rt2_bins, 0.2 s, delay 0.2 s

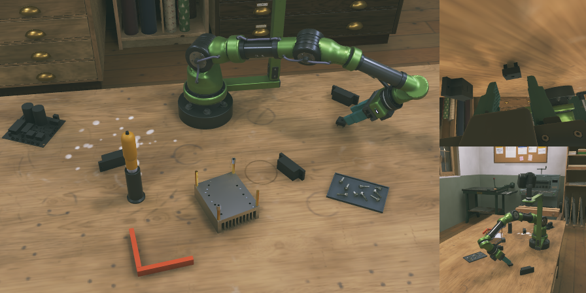R 135 424 52, -44 -54 -71, 78 -63 0, 43. Camera 1372 -139 1070, -74 10 -66, 13 99 0

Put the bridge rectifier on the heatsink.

0 128 128 128 128 128 128 139
